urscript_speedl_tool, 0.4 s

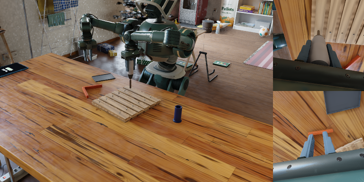R -301 648 1719, 1 100 0, 90 -1 43, 23. L -24 668 1614, 1 100 -2, -78 0 -63, 37. Base. Camera 1592, 1 45 89, 100 -2 0

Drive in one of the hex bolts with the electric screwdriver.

speedl(in_tool([0.000, 0.000, 0.000, 0.00, 0.00, 0.00]), a=5) # right
rq_move(202) # right
speedl(in_tool([0.000, 0.000, 0.000, 0.00, 0.00, 0.00]), a=5) # left
rq_move(254) # left
set_base([0.000, 0.000, 0.000])
